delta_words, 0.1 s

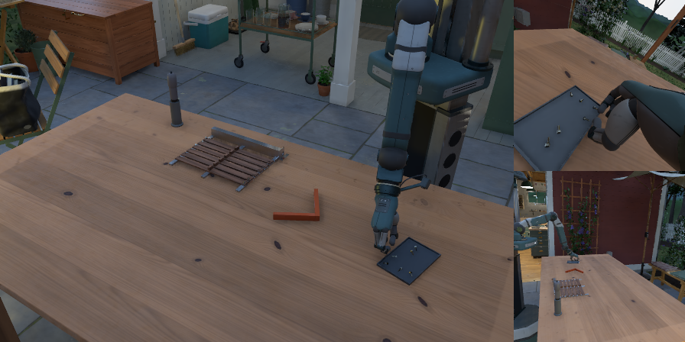R 330 854 915, 21 96 -18, -60 -2 -80, 4, tips 18 33 107, 18 61 108, 7 43 74. Base. Camera 880, -1 55 83, 100 1 0

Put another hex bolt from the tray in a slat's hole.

R right 7 down 11 near 7 ccw 1 close 1t500500499m500500500 B500500500
